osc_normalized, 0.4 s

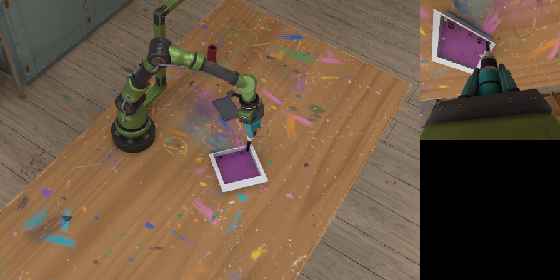R 415 188 169, 26 1 -97, -4 100 0, 40. Camera 841 -889 1657, -29 51 -81, 83 56 6

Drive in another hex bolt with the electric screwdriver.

[0.003, -0.003, -0.025, 0.000, 0.000, 0.000, 0.34]
